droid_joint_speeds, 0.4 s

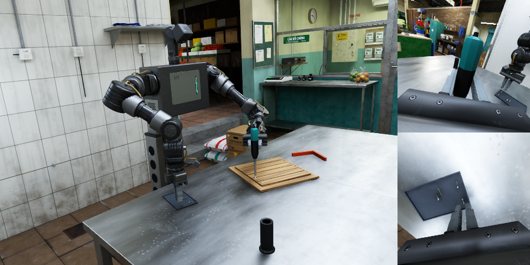R joints 93 48 -126 92 -56 1 -118, 508 -415 43, 0 0 -100, 95 -32 0, 10. L joints 47 21 -75 89 8 -4 -129, 626 -63 185, 57 -82 -1, -82 -57 0, 32. Torso joints 735. Base. Camera 1369 -1083 588, -71 66 -25, 69 72 -7

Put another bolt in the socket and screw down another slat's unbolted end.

[0.00, 0.00, 0.00, 0.00, 0.00, 0.00, 0.00, 0.91, -0.01, -0.01, -0.01, -0.03, 0.01, 0.02, -0.01, 1.00, 0.000, 0.000, 0.000, 0.000]
